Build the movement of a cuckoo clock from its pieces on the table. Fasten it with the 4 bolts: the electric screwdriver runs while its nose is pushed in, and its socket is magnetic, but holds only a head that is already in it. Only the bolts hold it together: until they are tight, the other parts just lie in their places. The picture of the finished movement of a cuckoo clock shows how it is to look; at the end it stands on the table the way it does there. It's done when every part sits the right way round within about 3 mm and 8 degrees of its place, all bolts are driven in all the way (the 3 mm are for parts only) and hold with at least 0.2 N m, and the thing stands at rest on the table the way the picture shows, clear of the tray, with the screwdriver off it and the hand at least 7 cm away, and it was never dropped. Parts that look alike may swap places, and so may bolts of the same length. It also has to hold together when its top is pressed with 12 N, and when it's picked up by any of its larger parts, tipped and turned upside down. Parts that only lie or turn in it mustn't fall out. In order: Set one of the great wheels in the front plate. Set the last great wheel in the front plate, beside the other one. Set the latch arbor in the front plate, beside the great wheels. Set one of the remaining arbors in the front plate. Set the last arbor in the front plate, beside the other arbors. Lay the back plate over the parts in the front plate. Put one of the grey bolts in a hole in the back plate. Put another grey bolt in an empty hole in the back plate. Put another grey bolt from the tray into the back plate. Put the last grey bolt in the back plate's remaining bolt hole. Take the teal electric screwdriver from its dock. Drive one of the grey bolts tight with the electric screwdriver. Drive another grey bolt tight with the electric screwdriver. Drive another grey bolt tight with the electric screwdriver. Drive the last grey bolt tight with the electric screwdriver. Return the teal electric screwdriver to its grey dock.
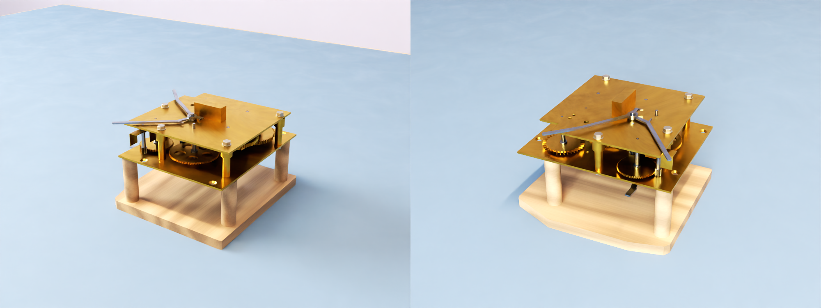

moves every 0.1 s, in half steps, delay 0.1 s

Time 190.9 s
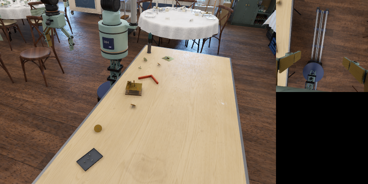C536 R361639571500600500406500533176e393456629

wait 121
B500500502
B500500509
B500500518
B500500528
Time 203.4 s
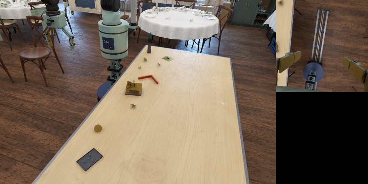C536 R365639569500600500405500531176e396456628

B500500537
B500500546
B500500553
B500500560
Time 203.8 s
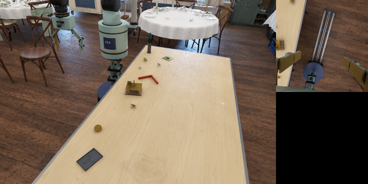C536 R386639560500600500402500518176e409456622

B500500567
B500500572
B500500576
B500500578
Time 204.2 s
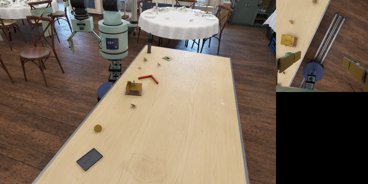C536 R422639551499600500400499496176e431456618

B500500580
B500500581
B500500580
B500500579
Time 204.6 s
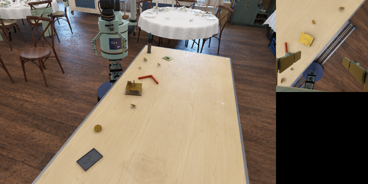C536 R464639552499600500404499472176e457456618

B500500575
B500500571
B500500566
B500500560
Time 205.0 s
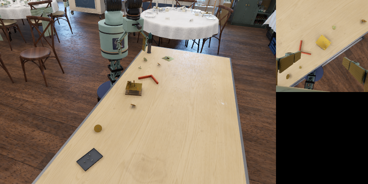C536 R500639561498600500412498452176e479456624

B500500553
B500500544
B500500536
B500500527
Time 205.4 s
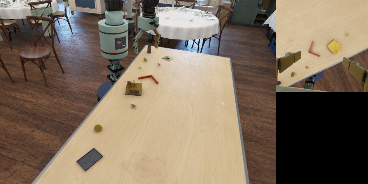C536 R522639570499600499420499440176e492456630

B500500518
hold
hold
hold
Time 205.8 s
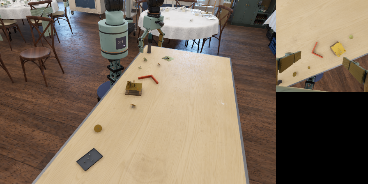C536 R527639573499600499422499438176e495456631

hold
hold
hold
hold
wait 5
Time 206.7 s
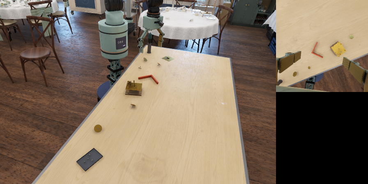C536 R527639573500600500422500438176e494456631

hold
R499500496
R494500484500502500500
R488500471500504500460
R485500458500506500460
R483500454500506500460
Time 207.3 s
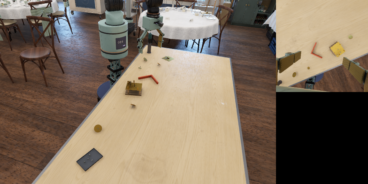C536 R525638568500600500421500439165e493458628

R485502460500506500460
R490500469498504501460
R494498484498502501460
R497500497498500501460
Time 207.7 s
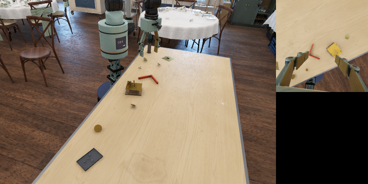C536 R522639560500600500418500442107e491460624

R500500500497500500461
hold
hold
B500501500
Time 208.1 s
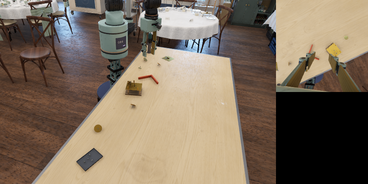C536 R522638560500600500418500442061e491459625

B498504500
B494508500
B491514500
B488519500
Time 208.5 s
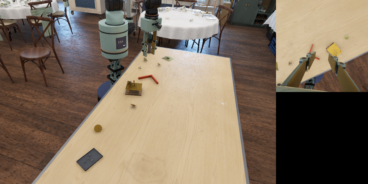C536 R523638563500600500418500442061e492459629

B485524500
B483529500
B480532500
B477536500
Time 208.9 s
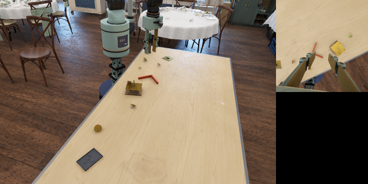C536 R528639575500600500418500442061e497459642

B475540499
B472545499
B470548500
B469550500
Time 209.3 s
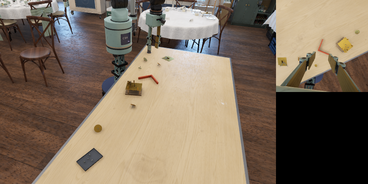C536 R534639595500600500418500443061e504459663

B467553500
B465556500
B464558500
B463560500
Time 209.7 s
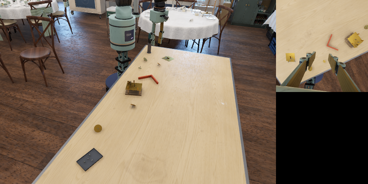C536 R544638622500600500418500442061e514459690

B462561500
B461562499
B461562499
B461562500
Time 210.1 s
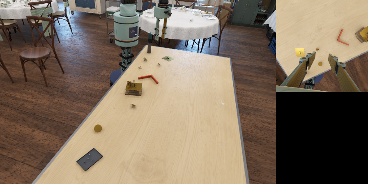C536 R554638651500600500418499443061e525459720

B461562500
B461562500
B462561500
B463559500
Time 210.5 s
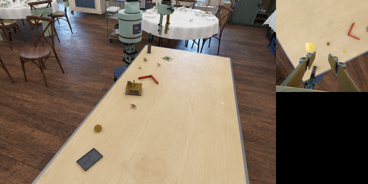C536 R565638682500600499418499443061e535459750

B464558499
B465556499
B466553500
B468550500
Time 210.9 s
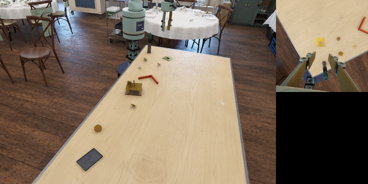C536 R574639709500600499418499443061e545459777

B471546500
R499502498 B473543500
B475540500
B477536500
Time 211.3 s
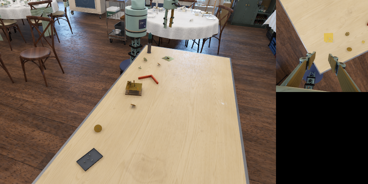C536 R582639731500600499418499443061e552459798

B480532500
B483528500
B486523500
B489518500
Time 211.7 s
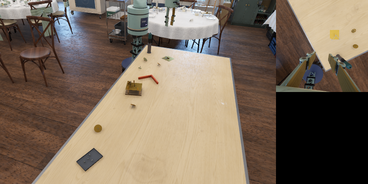C536 R587639746500600499418499443061e557459812

B491513499
B494508500
hold
hold
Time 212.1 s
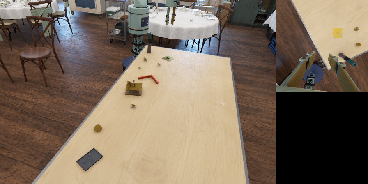C536 R589638752500600499418499443061e558459817

hold
hold
hold
hold
